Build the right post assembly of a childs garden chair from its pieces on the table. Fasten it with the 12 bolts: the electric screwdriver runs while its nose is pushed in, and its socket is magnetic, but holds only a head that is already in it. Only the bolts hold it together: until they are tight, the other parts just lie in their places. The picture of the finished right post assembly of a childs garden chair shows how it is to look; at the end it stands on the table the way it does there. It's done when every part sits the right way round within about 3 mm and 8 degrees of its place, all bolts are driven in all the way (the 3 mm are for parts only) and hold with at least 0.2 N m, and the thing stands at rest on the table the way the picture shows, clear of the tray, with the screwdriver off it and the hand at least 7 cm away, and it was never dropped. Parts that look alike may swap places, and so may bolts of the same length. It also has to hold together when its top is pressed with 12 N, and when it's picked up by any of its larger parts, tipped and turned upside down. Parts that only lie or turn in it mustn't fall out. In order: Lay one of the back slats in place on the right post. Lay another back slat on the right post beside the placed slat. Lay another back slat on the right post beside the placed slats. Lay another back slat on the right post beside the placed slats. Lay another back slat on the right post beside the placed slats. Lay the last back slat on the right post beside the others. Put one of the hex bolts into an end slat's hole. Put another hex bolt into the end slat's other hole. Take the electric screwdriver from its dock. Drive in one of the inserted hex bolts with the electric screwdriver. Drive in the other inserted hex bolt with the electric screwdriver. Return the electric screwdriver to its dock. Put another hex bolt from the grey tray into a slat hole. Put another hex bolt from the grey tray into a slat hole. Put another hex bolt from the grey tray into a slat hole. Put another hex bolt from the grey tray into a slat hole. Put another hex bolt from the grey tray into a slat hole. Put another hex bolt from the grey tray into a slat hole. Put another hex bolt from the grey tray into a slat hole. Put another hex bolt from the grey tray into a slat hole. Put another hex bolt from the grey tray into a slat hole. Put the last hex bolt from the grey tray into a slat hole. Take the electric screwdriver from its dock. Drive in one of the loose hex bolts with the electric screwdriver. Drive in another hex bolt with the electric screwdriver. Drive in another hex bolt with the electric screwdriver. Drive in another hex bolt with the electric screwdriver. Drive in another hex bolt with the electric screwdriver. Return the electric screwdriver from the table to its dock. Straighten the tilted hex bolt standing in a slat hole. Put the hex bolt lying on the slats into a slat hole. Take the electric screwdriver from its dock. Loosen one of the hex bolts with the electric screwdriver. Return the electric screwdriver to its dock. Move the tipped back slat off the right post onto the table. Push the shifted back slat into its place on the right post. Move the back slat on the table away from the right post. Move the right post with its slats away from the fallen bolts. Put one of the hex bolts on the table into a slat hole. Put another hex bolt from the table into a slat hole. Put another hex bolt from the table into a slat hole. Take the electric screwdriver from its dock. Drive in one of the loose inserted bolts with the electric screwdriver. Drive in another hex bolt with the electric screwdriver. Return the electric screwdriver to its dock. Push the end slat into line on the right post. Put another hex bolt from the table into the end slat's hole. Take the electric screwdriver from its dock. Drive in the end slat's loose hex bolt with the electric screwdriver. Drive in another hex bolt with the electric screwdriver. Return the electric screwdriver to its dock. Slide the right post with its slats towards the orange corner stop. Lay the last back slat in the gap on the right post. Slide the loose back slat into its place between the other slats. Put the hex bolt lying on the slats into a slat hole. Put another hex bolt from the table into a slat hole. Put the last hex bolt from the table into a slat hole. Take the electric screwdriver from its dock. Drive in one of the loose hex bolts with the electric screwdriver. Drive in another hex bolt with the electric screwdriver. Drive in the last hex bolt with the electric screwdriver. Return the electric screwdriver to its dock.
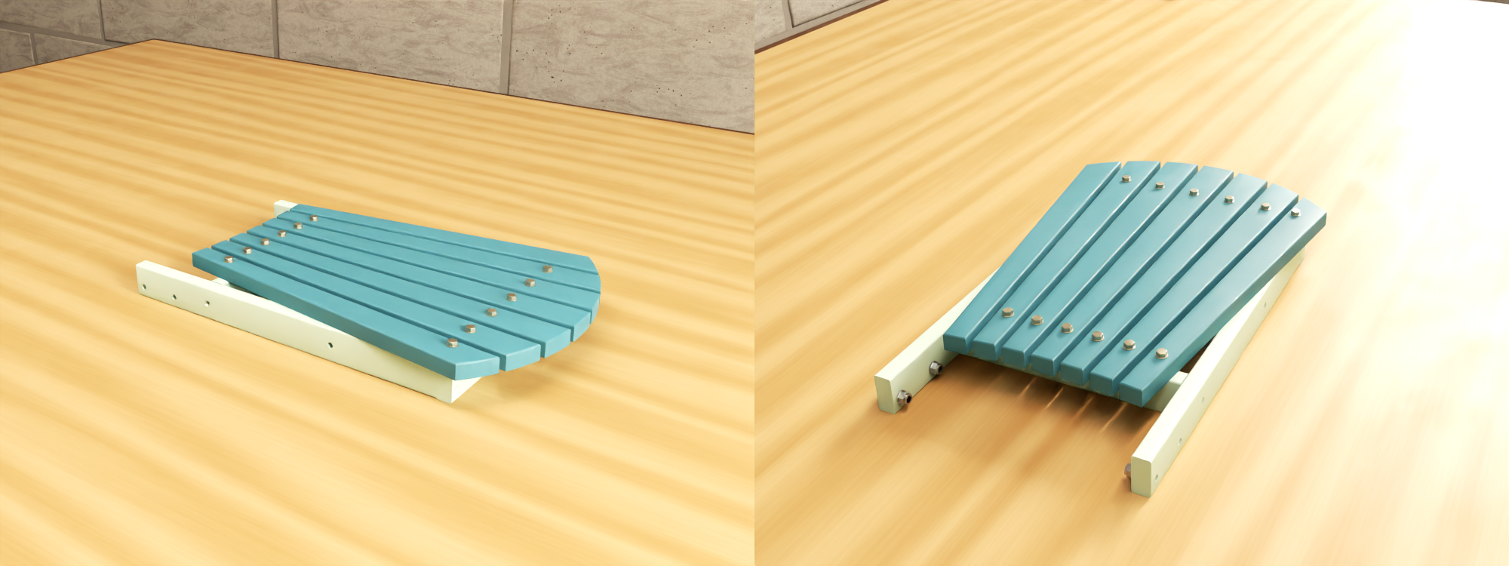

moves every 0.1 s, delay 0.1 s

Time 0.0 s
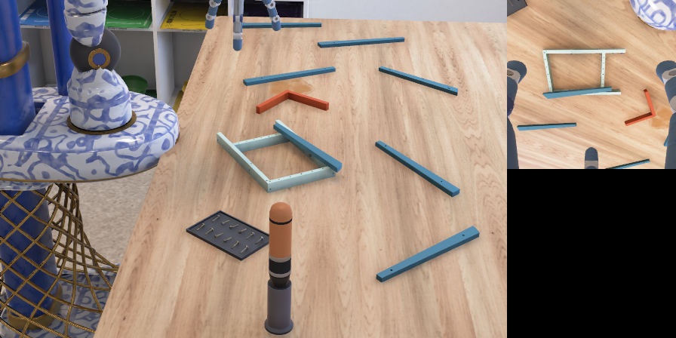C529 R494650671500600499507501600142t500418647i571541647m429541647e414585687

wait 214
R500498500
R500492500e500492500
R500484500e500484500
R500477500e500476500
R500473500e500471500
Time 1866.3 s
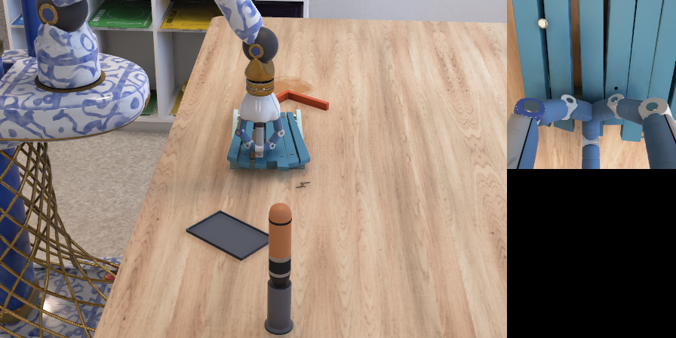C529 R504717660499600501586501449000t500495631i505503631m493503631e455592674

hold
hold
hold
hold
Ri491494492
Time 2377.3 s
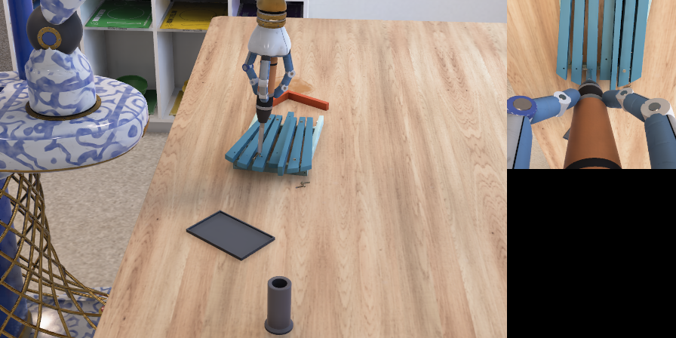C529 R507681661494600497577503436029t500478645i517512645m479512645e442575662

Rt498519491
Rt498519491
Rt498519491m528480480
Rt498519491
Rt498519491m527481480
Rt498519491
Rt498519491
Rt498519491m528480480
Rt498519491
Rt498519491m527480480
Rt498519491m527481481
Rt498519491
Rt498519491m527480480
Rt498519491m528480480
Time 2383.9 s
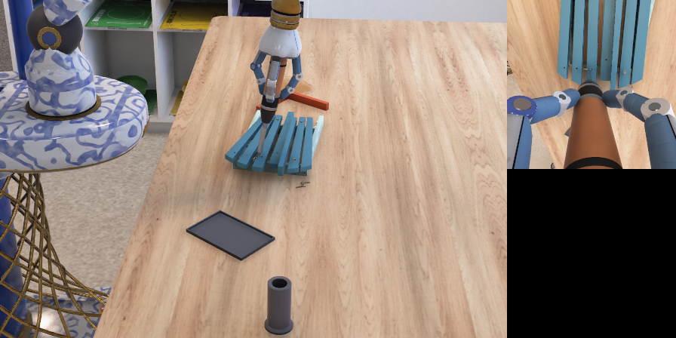C529 R511682661485599497576509436029t500477645i517512645m479512644e449579663

Rt498519491
Rt498519491
Rt498519491
Rt498519491
Rt498519491
Rt498519491i483491491m526481482
Rt498519491
Rt498519491m527481481
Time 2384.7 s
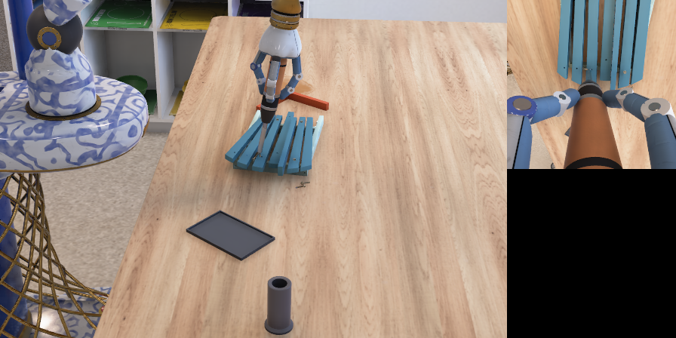C529 R511682661485599497576509436029t500477645i517512645m479512644e449579663

Rt498519491
R500499500t498519491
Rt498519491
R500498500t498519491
Rt498519491
R500497500t498519491m527480481
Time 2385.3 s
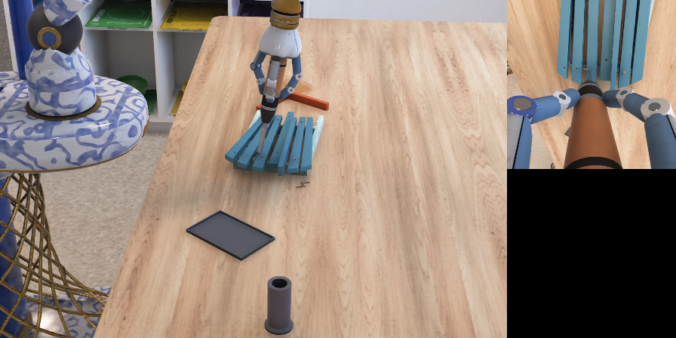C529 R511682661485599497576509436029t500477645i517511645m479512644e449579663

R500496500t498519491
R500496500t498519491
Rt498520490m528480480
Rt498520490
Rt498520491m527480481
Rt498520490
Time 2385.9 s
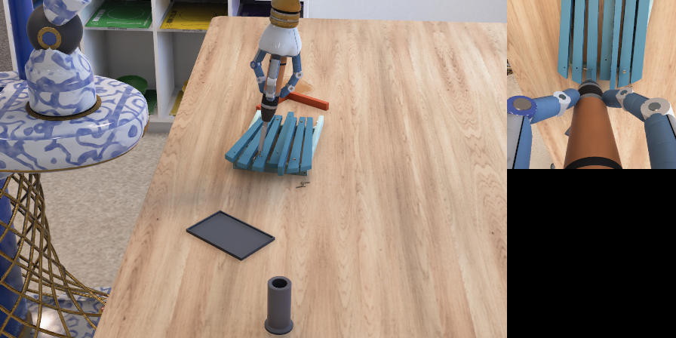C529 R511681661486599497576509436029t500477645i517511645m479512644e448579662

Rt498520491
Rt498520490
Rt498520490
Rt498520490
Rt498520490
Rt498520490
Rt498520490
R500496500t498520490
R500493500t498520490
R499491500t498520490
R499489500t498520490i483491490
R499488500t498520490
R500489500t498520490
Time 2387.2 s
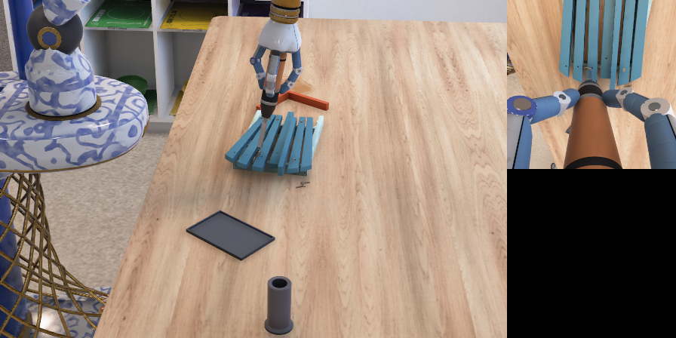C529 R511677661486599497576509436029t500477645i517511645m479512644e447577662

R500493500t498520490
Rt498520490
R500498500t498520490
Rt498520490
Rt498520490
Rt498520490
Rt498520490
Rt498520490
Rt498520490
Rt498520490
Rt498520490
Rt498520490
Rt498520490
Rt498520490
Rt498520490
Rt498520490
Rt498520490
Rt498520490
Rt498520490
Rt498520490
Rt498520490
Rt498520490
Rt498520490
Rt498520490
Rt498520490
Rt498520490
Rt498520490
Rt498520490m526480481
Rt498520490
Rt498520490
Rt498520490
Rt498520490
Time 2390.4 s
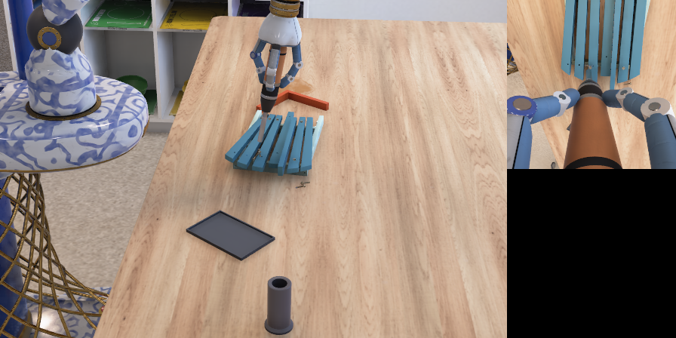C529 R511675661486599497576509436029t500477645i517511645m479512645e446577662

Rt498520490
Rt498520490
Rt498520490
Rt498520490
Rt498520490i482491490
Rt498520490
Rt498520490
Rt498520490m526480482
Rt498520490
Rt498520490
Rt498520490
Rt498520490
Rt498520490
Rt498520490
Rt498520490
Rt498520490
Rt498520490
Rt498520490
Rt498520490
Rt498520490
R500497500500500499500t498520490
R499491500500500497500t498520490
R499484500501501494500t498520490
R498478499502501491500t498520490
R498477499502501490500t498520490
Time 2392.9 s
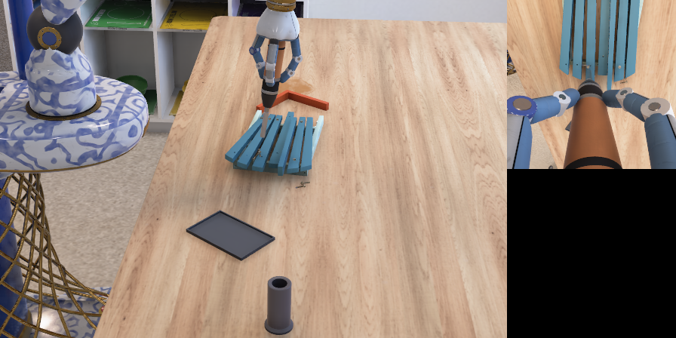C529 R511670661494600499576504435029t500477645i517511645m479512645e440573662

R499485499502500493500t498520490
R500494500t498520490
Rt498520490
Rt498520490
Rt498520490
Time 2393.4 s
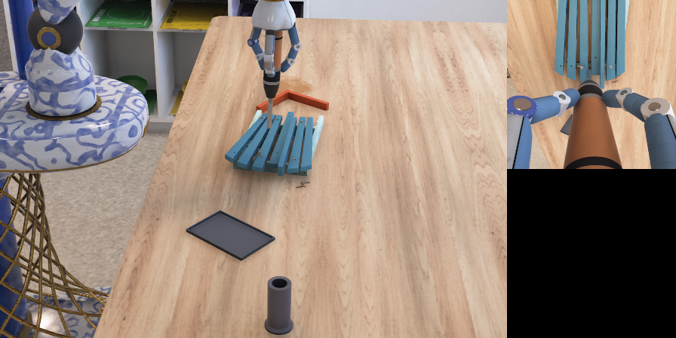C529 R511667661500600501576501435029t500477645i517511645m479512645e436571661

Rt498520490
Rt498520490
Rt498520490
Rt498520490
Rt498520490 B504496500
Rt498520490 B513487500
Rt498520490 B523476500
Rt498520490i482491489 B531467500
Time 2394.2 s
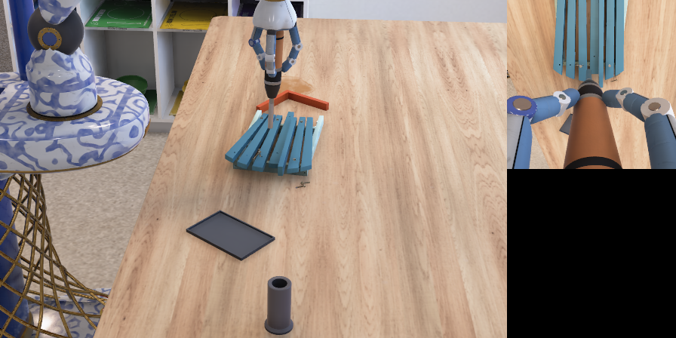C529 R514667658500600501576501435029t500477645i517511645m479512645e441571656

Rt498520490 B536462500
Rt498520490 B538460501
Rt498520490 B535462501
Rt498520490 B530468500
Rt498520490 B522476500
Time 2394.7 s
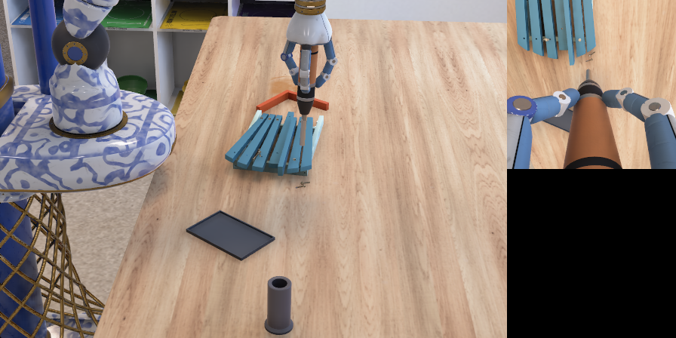C529 R530667637499600501576501435029t500477645i517511645m479512645e457571636

Rt498520490 B512487500
Rt498520490m526480483
Rt498520490
Rt498520490m526480482
Rt498520490
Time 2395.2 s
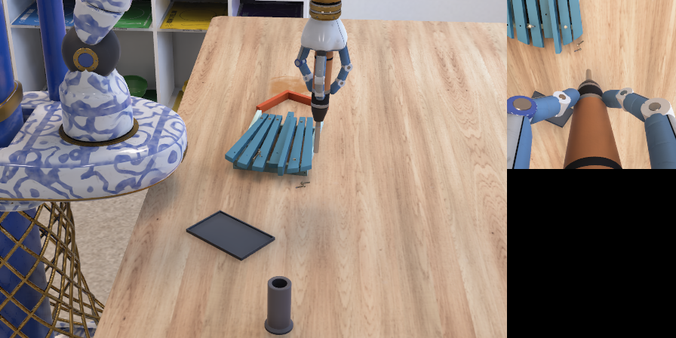C529 R534667632500600501576501435029t500477645i517511645m479512645e460571632

Rt498520490
Rt498520490
Rt498520490
Rt498520490
Rt498520490i483490490
Rt498520490
Rt498520490
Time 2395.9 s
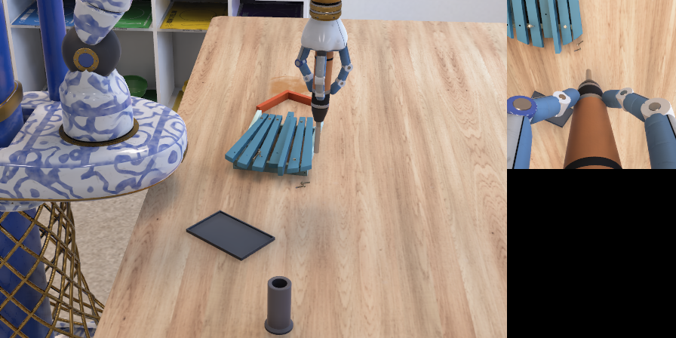C529 R534667632500600501576501435029t500477645i517511645m479512645e460571632

Rt498520490m527480481
Rt498520490
R498498493t498520490m526480482
R495498483t498520490
R492498473t498520490
R490498467500501499500t498520490
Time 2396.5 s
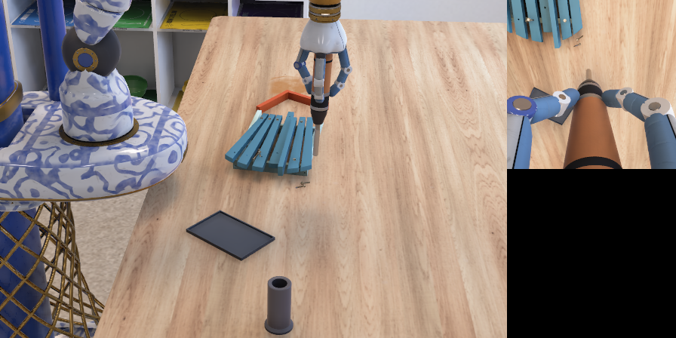C529 R533667626500600501576501435029t500477645i517511645m479512645e459571631

R489498460t498520490
R488498454500501500500t498520490
R487498451501501500500t498520490
R486499450t498520490
R485499450500502499500t498520490
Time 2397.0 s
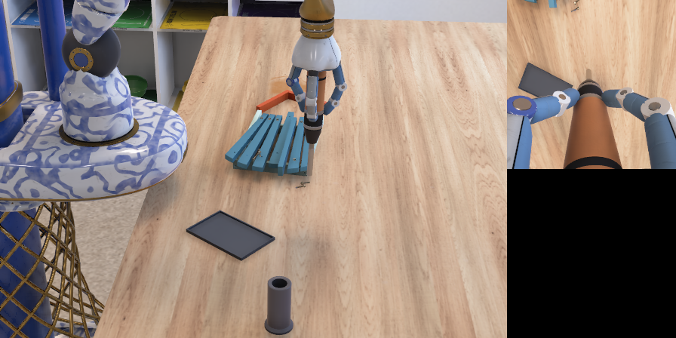C529 R529666605501600502575501434029t500477645i517511645m479512645e457570625

R485499451t498520490
R485498451t498520490
R485499450500501500500t498520490
R485499450t498520490
R486498450500501499500t498520490
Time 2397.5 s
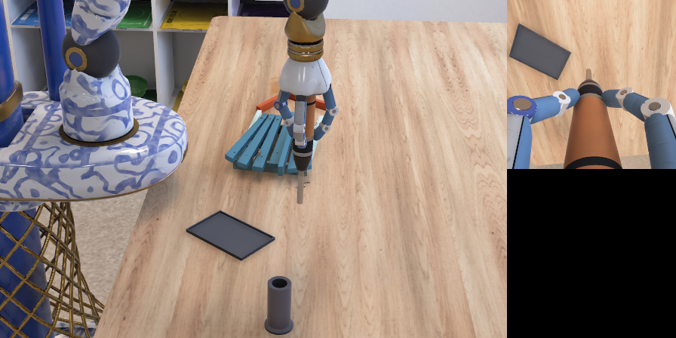C529 R522667576502600503574501432029t500477645i517511645m479512645e458572615

R487498451500501499500t498520490
R486498450500502499500t498520490
R486498450t498520490
R486498452t498520490
R488499455500501499500t498520490
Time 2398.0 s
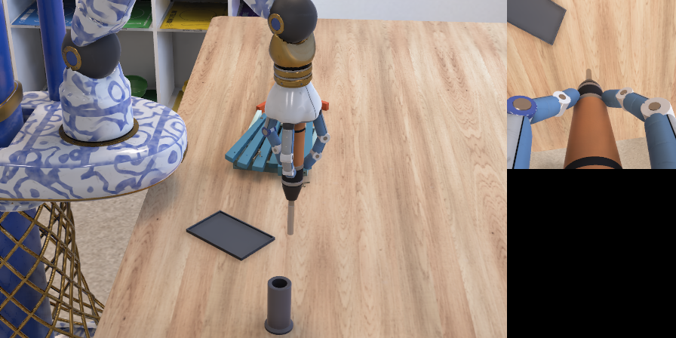C529 R517666552503600504572501431029t500477645i517511645m479511645e460576606

R489500459t498520490
R490500463t498520490
R491499466t498520490
R492499471t498520490
R493499475t498520490
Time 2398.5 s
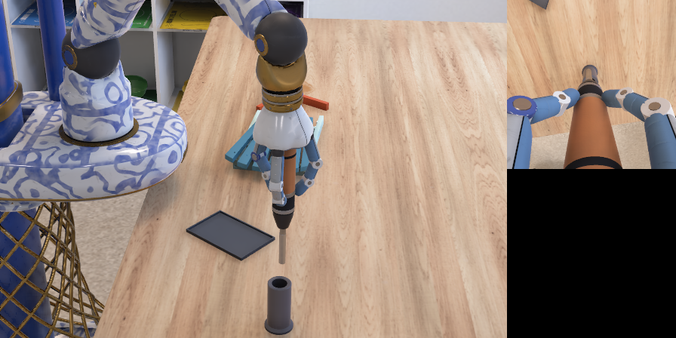C529 R513667532504600505572501430029t500477645i517511645m479511645e462584594

R494499480t498520490
R495498484t498520490i482490489
R498499491t498520490
R499499496t498520490
Rt498520490
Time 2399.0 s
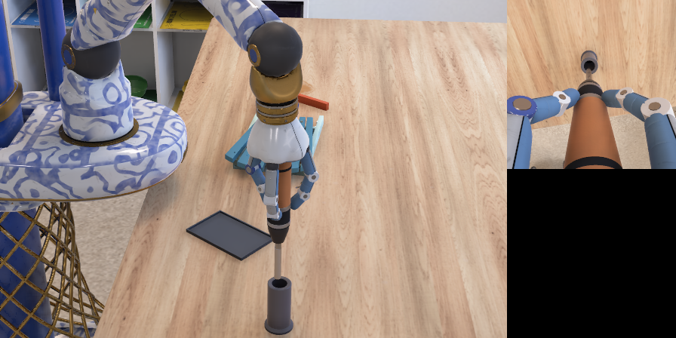C529 R511667523504600504572500430029t500477645i517511645m479511645e463589587

Rt498520490
R500498501t498520490
Rt498520490m527481482
Rt498520490
Rt498520490
Rt498520490m526481482
Rt498520490
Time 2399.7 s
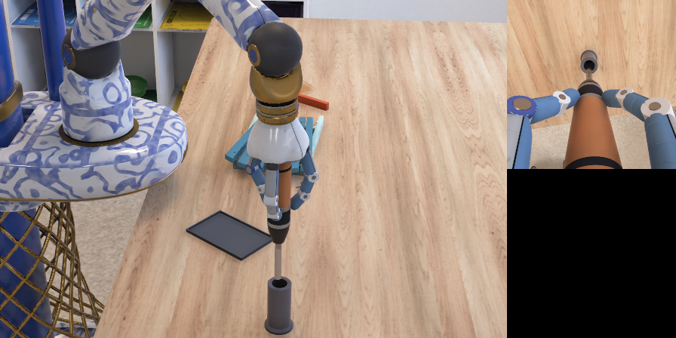C529 R511667523504600504572500430029t500477645i517511645m479511645e463589587

Rt498520490
Rt498520490
Rt498520490
Rt498520490
Rt498520490
Rt498520490
Rt498520490
Rt498520490
Rt498520490
Rt498520490
R500499501t498520490
R501506503t498520490
R502513505t498520490
R502521504t498520490
R501524502t498520490
R500525501t498520490
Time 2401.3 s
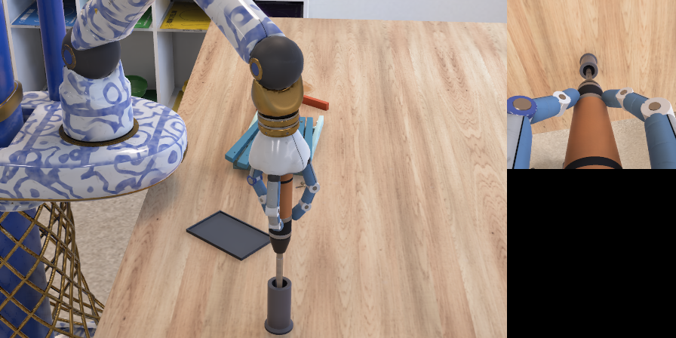C529 R512675525504600504572500430029t500477645i517511645m479511645e465590587

R499521501t498520490
R499518501t498520490
R499515500t498520490
R500512500t498520490
R500509500t498520490
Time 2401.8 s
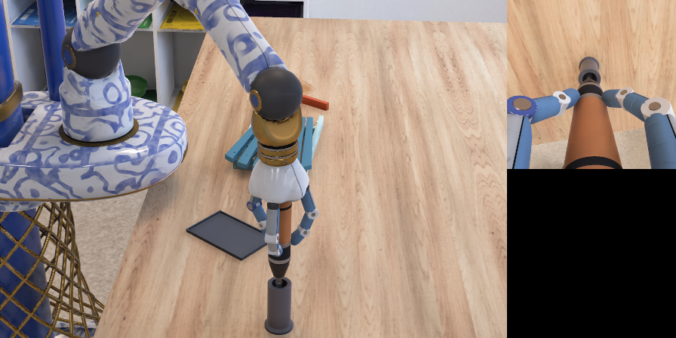C529 R511685525504600504572500430029t500477645i517511645m479511645e466592586

Rt498520490
Rt498520490
Rt498520490
Rt498520490
Rt498520490
Rt498520490
R499500501t498520490
R500502500t498520490
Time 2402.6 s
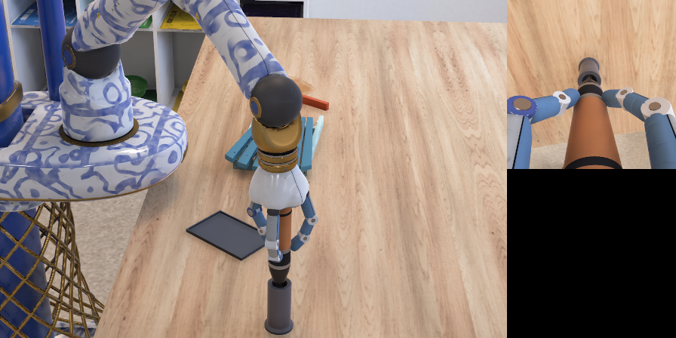C529 R511687525504600504572500430029t500477645i517511645m479511645e466593585

R500503500t498520490
R500503500t498520490
R499503500t498520490
R500503500t498520490
R500503500t498520490
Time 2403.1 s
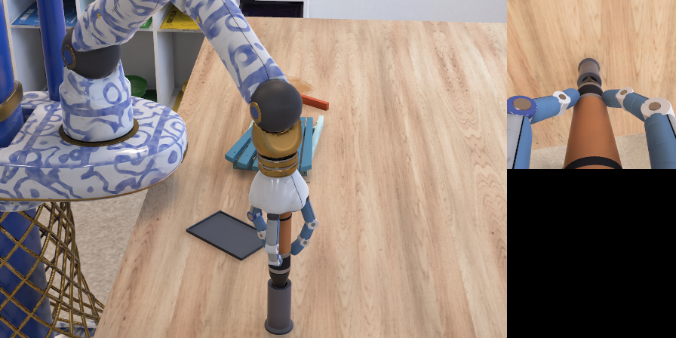C529 R511689525504600504572500430029t500477645i517511645m479511645e467594584

R500502500t498520490m527481482
R499502500499500500500t498520490m527481481
Rt498520490m527481482
R499501500t498520490
R500498499t498520490m526481482
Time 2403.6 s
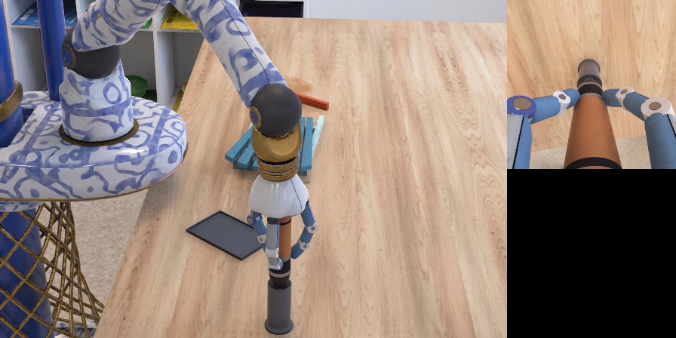C529 R511691525504600504572500430029t500477645i518511645m480512645e467594584

Rt498520490
Rt498520490m526480481
Rt498520490
Rt498520490i481491489
Rt498520490
Rt498520490
R499500500t499517492i484493491m522484486
Rt499506497i494497497m509493496
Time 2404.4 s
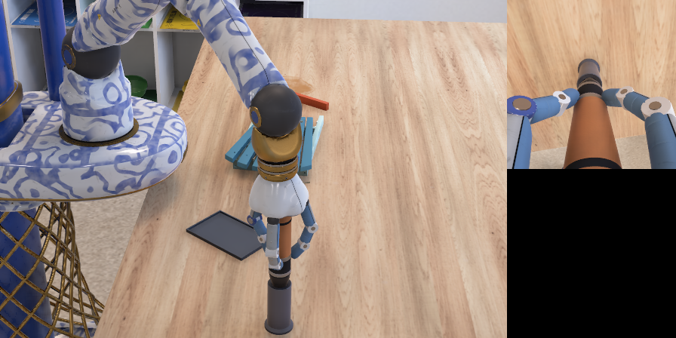C529 R512691525504600504572500430029t500477645i518511645m480512645e467594584

Rt500499500i501500500m499500500
R500499499t500499500m499500500
Rt500499500i501501500m499500500
Rt500499500i501501500m499501500
Rt500495500i505504500m496502500
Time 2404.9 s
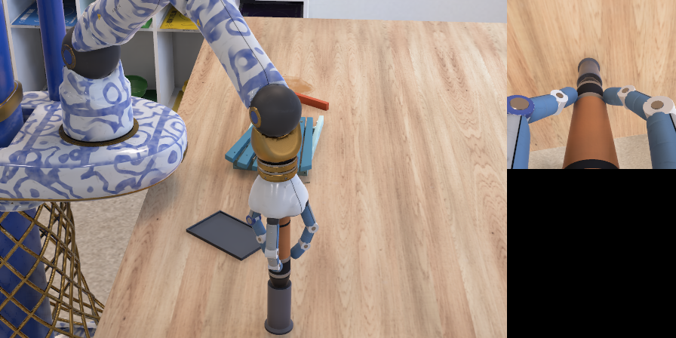C529 R511691524504600503572500430034t500474646i521511646m478513645e467594584

Rt500493500i507505500m494503500
Ri506504501m495502501
Rt500497501i504502501m497502501
Rt500497501i504502501m496502501
Rt500492500i508505500m492505500
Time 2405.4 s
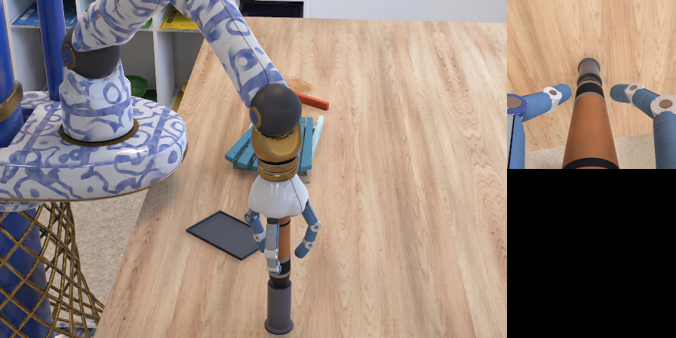C529 R511691525504600503572500430050t500466647i528516646m472516646e467594584

Rt500488500i512507500m488507500
Rt500490500
hold
hold
R500499500
